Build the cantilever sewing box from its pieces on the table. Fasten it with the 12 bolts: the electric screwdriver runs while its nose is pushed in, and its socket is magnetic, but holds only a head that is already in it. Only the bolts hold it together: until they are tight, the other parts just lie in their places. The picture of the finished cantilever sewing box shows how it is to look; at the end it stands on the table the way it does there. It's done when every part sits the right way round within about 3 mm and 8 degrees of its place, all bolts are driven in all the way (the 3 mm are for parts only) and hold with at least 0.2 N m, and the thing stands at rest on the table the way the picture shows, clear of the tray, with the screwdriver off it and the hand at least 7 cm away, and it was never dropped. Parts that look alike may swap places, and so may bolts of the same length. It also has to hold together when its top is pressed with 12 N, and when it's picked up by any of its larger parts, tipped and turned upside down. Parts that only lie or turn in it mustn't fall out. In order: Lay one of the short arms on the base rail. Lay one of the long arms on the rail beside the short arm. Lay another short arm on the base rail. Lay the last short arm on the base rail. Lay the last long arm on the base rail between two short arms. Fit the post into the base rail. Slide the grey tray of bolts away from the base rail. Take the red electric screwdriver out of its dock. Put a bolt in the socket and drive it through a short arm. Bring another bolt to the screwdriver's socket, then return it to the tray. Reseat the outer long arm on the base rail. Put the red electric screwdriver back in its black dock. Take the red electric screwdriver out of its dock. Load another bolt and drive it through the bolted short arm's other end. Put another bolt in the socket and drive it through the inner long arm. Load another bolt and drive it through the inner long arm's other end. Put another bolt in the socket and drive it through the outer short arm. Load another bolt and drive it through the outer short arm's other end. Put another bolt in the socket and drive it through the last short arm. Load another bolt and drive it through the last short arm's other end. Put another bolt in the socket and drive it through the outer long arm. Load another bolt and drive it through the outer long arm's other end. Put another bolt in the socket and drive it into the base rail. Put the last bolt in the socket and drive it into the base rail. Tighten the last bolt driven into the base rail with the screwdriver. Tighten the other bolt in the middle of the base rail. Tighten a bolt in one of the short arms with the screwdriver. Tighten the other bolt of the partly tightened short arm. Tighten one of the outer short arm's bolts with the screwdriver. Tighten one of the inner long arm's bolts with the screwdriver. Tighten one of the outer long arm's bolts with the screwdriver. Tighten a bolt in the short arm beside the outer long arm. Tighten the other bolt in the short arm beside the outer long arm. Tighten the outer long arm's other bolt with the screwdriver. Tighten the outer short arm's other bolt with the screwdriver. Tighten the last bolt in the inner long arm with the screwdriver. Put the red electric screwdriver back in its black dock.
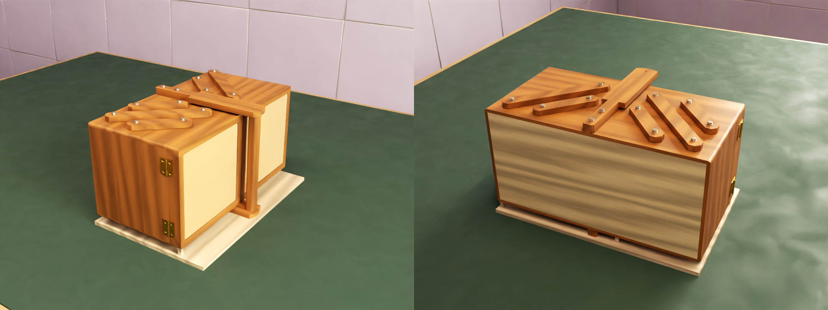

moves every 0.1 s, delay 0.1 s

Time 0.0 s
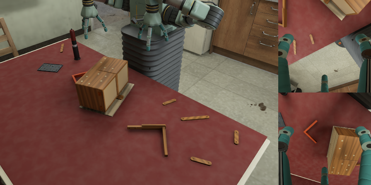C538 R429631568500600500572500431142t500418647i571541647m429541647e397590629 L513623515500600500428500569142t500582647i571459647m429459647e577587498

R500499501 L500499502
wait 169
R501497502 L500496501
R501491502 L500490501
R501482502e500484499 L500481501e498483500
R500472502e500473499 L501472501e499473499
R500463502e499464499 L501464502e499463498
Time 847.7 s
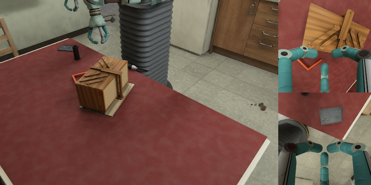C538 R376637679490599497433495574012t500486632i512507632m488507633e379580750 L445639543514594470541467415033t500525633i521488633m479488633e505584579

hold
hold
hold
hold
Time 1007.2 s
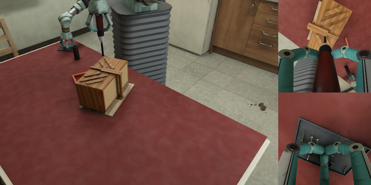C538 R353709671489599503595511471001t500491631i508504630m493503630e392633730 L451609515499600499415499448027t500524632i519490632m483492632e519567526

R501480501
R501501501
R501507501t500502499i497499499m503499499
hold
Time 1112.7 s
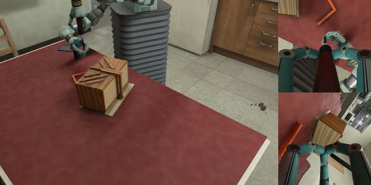C538 R408677588567532433522405478000t500492632i507503632m494503632e410653684 L408638588501600499405500469027t500524632i519491632m482492632e460572542

hold
Rm507497495
Ri493497495
hold
hold
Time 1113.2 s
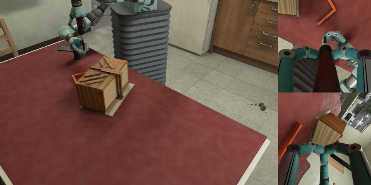C538 R408677588567532433522405478000t500492632i507503632m494503632e410653684 L408638588501600499405500469027t500524632i519491632m482492632e460572542

hold
hold
hold
hold
hold
hold
hold
hold
hold
hold
hold
hold
hold
hold
hold
hold
hold
hold
hold
hold
hold
hold
hold
hold
hold
Ri493498495
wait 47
L501499502500496500500
L501499502500492500500
L501499502500489500500
L501499502500487501500
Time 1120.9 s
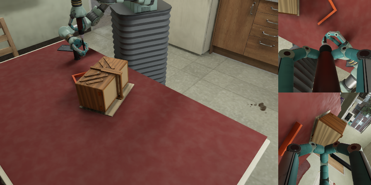C538 R408677588567532433522405478000t500492632i507503632m494503632e410653684 L408638588501600499407500464027t500524632i519491632m482492632e460573542

L500498502500487501500
L500498502500486501500
L500498502500486500500
L500498502500486500500
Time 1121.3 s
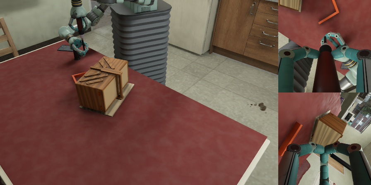C538 R408677588567532433522405478000t500492632i507503632m494502632e410653684 L408638589500600499412500453027t500524632i519491632m482492632e460573541

L501498502500487500500
L501498502500487500500
L501498502500487500500
Rm507498495 L501498502500487500500
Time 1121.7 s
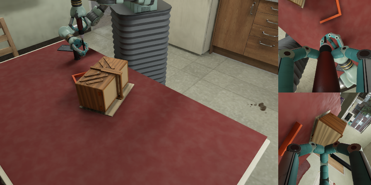C538 R408677588567532433522405478000t500492632i507503632m494502632e410653684 L408638589501600499419500441027t500524632i519491632m482492632e459574542

Rt500504497i494499496m506499496 L500498502500487501500t501483489
Rt500503498i495500497m504499497 L500499502500487501500
Ri495499497m505499497
Rt500504497i494499496m506498496 L501499501501494500500
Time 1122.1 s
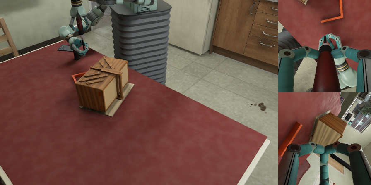C538 R408677588567532433522405478000t500492632i507503632m493503632e410653684 L408638589500600499428500430027t500524632i519491632m482492632e459574542

Ri494498496m507498496
Rt500505496i493498495m507498495
hold
hold
Rt500505497
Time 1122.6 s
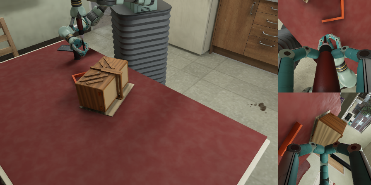C538 R408677588567532433522405478000t500492632i507503632m493503632e410653684 L408638589501600500431500428027t500524632i519491632m482492632e459575541

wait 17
Lm511507492
hold
hold
hold
hold
hold
hold
hold
hold
hold
hold
hold
hold
hold
hold
Rm508498495
hold
hold
hold
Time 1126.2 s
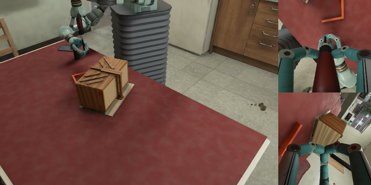C538 R408677588567532433522405478000t500492632i507503632m494503632e410653684 L408638589501600500431500428027t500524632i519491632m482492632e459575541

hold
hold
hold
hold
hold
hold
hold
hold
hold
hold
hold
hold
hold
hold
hold
hold
hold
hold
hold
hold
Lm511508492
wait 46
Li480516481
hold
hold
hold
hold
hold
hold
hold
hold
hold
hold
hold
hold
hold
hold
hold
hold
hold
hold
hold
hold
hold
hold
hold
hold
hold
hold
hold
hold
hold
hold
hold
Ri493498496
hold
hold
Rm508498494
hold
hold
hold
hold
hold
hold
hold
hold
hold
hold
hold
hold
hold
hold
hold
hold
hold
hold
hold
hold
hold
hold
hold
hold
hold
Li480516480
hold
hold
hold
hold
hold
hold
hold
hold
hold
hold
hold
hold
hold
hold
hold
hold
hold
hold
hold
hold
hold
hold
hold
hold
hold
hold
L501498502
L501497502
hold
L502496502
L502496502500504500500
L501496502500511500500
L501497502500518500500m511507492
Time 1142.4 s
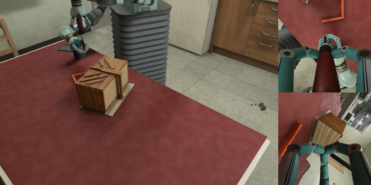C538 R408677588567531433522405478000t500492632i507504632m494503632e410653684 L408637589501600500430500428027t500524632i519491632m482492632e460575541

L501498502500522500500
L501498501500520500500
L501498501500514501500
hold
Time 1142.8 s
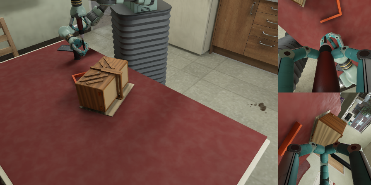C538 R408677588567532433522405478000t500492632i507504632m494503632e410653684 L408637589501600500418501443027t500524632i519491632m482492632e460574541

L501498501
L501499502t501482488
hold
L501500502
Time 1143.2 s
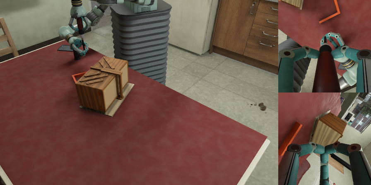C538 R408677588567532433523405478000t500492632i507504632m494503632e410653684 L408638589500600500414500448027t500524632i519491632m482492632e460574541

Lt501483489
hold
hold
hold
hold
hold
hold
hold
hold
Ri493498495
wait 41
Li480516481
hold
hold
hold
hold
hold
hold
hold
hold
hold
hold
hold
hold
hold
hold
hold
hold
hold
hold
hold
hold
hold
hold
hold
hold
hold
hold
hold
hold
hold
hold
L501497501
L501496501
L501494501
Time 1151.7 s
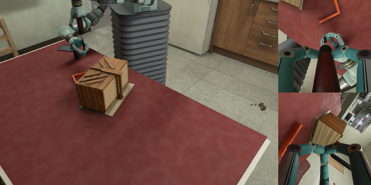C538 R408677588567531433522405478000t500492632i507504632m494503632e410653684 L409638589500600500414500448027t500524632i519491632m482492632e460574541

L501492502
L501488504t501482488
L501484505
L501482506
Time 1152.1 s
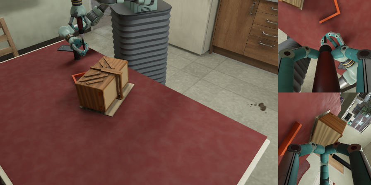C538 R408677587567531433522405478000t500492632i507504632m494503632e410653684 L409635589500600500414500448027t500524632i519491632m482492632e460572541

L502483506
L502487505
Ri494497495
hold
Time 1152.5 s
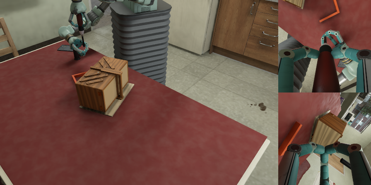C538 R408677588567532433522405478000t500492632i507504632m494503632e410653684 L409632590500600500414500448027t500524632i519491632m482492632e460570542

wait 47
Ri494496496
hold
hold
Rm507497494
hold
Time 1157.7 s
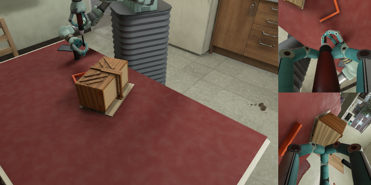C538 R408677588567532433522405478000t500492632i507504632m494503632e410653684 L409632590500600500414500448027t500524632i519491632m482492632e460570542

hold
hold
hold
hold
hold
hold
Lm512507491
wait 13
Rm507496495
hold
hold
Rm507496494
hold
hold
hold
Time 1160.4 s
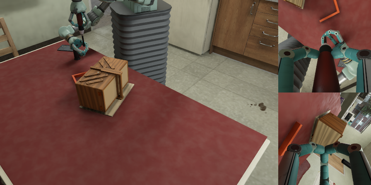C538 R408677588567532433522405478000t500492632i507504632m494503632e410653684 L409632590500600500414500448027t500524632i519491632m482492632e460570542

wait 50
Lm511508491
hold
hold
Lt501483489
hold
hold
Lt501482488
Li480516480
hold
L501500501499498500500t501483489
L500505499499494500500
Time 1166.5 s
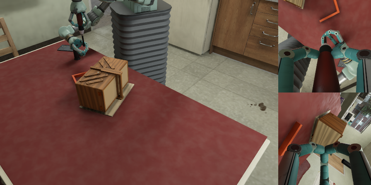C538 R408677588567532433522405478000t500492632i507504632m494503632e410653684 L409632590500600500414500448027t500524632i519491632m482492632e460570542

L500509497500490500500
L500511496500488500500t501482488
L500509496500489500500
L500507498
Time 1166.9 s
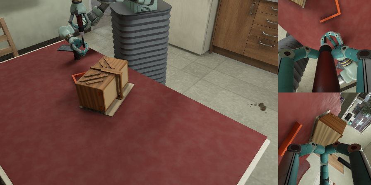C538 R408677588567532433522405478000t500492632i507504632m494503632e410653684 L409634589500600500419500442027t500524632i519491632m482492632e460572542

L501505500t501483489
L501503502
hold
Lt501482488
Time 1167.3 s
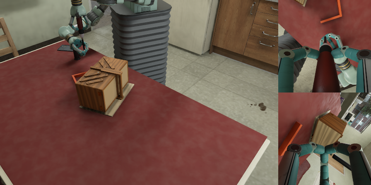C538 R408677588567532433522405478000t500492632i507504632m494503632e410653684 L409637588500600500422500437027t500524632i519491632m482492632e460574541

hold
hold
Lt501483489m512507492
hold
hold
Ri494496495 Lt501482488
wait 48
Rm507495495
hold
hold
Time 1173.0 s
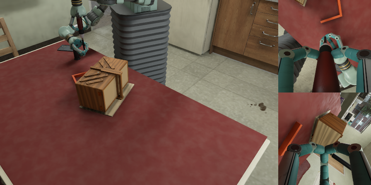C538 R408677588567532433522405478000t500492632i507504632m494503632e410653684 L409637588500600500422500437027t500524632i519491632m482492632e460574541

hold
Rm507497495
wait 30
Rm506497496
hold
hold
hold
Ri493496495
hold
hold
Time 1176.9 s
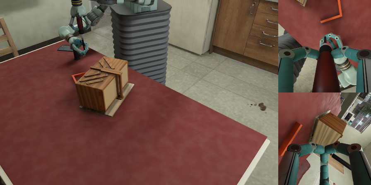C538 R408677588567532433522405478000t500492632i507503632m494503632e410653684 L409637588500600500422500437027t500524632i519491632m482492632e460574541

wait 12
Ri493496494
hold
L500499502
hold
L500500502
L500500502500492500500
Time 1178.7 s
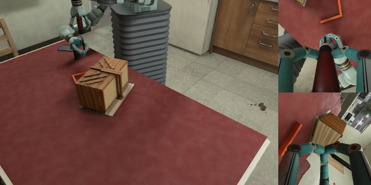C538 R408677588567532433522405478000t500492632i507503632m494503632e410653684 L408637589500600500422500437027t500524632i519491632m482492632e460574541

L501499502500480500500
L501498502500468500500
L501498502500461500500
Rm507497495 L501498502500473500500
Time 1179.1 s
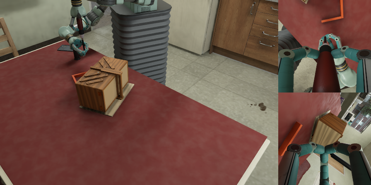C538 R408677588567532433523405478000t500492632i507503632m494503632e410653684 L408638589500600500432500426027t500524632i519491632m482492632e460575541

L501498501500496500500
L501498501500520500500
L501498501500535500500
L502498501500541500500
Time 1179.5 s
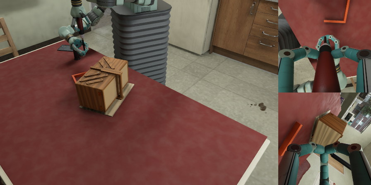C538 R408677588567532433522405478000t500492632i507503632m494503632e410653684 L408638589501600500445500417027t500524632i519491632m482492632e460576541

L501498501500543500500m512506492
L501499501500544500500
L501499501500544500500
L501499501500529500500i481516481m512507492
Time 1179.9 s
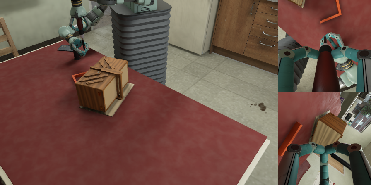C538 R408677588567532433522405478000t500492632i507503632m494503632e410653684 L409638588501600500412501452027t500524632i519491632m482492632e460573541

Rt500503497i494497495m505498496 L501499501500504500500
Rt500502498i495498496m504499497 L501499502499480500500
L501499502499465500500i480516480
Rt500503498 L500499502499459500500t501483489
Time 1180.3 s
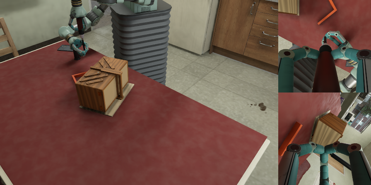C538 R408677588567532433522405478000t500491632i507503632m494502632e410653684 L408638588501600500407501463027t500524632i519491632m482492632e460573541

L500499502500457500500
Rt500504497i494498495m505498496 L500499502500456500500
Rm506498496 L501499502500456500500
Rt500505497i492497494m507498496 L501498502500472500500
